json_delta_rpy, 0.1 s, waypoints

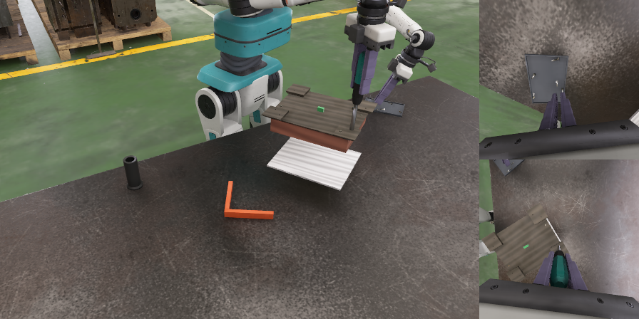R 599 -218 322, 1 2 -100, 91 -42 0, 27. L 452 254 44, -32 -19 -93, 51 -86 0, 8. Base. Camera 1045 -1125 802, -56 58 -59, 72 69 0

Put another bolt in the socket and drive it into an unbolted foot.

{"right": {"position": {"x": 0.3, "y": 0.0, "z": 0.4}, "rotation": {"roll": 0.0, "pitch": -0.3, "yaw": -0.6}, "grip": 0.00}, "left": {"position": {"x": 0.1, "y": 0.4, "z": 0.0}, "rotation": {"roll": 0.0, "pitch": -0.2, "yaw": -0.2}, "grip": 0.07}, "base": {"forward": 0.0, "left": -0.1, "turn_left": 0.0}}
